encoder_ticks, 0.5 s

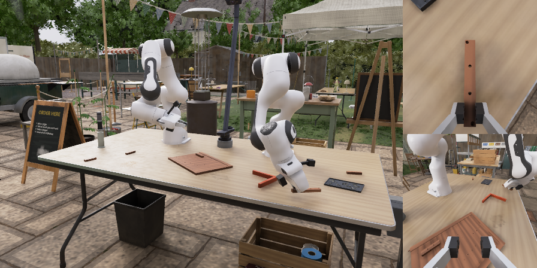R joints -19 18 38 132 72 69 -143, 465 -40 221, -34 90 -28, 94 35 0, 30. L joints -1 42 -14 104 -21 50 -51, 625 564 45, -29 37 -88, 80 60 -2, 14. Camera 1811 738 511, -87 -44 -21, -45 89 0
1835,2252,2482,3550,2868,2836,424,30,2035,2520,1888,3233,1811,2615,1473,14

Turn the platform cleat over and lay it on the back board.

1825,2137,2514,3678,3122,2767,356,30,1945,2344,2041,3400,2001,2608,1277,0
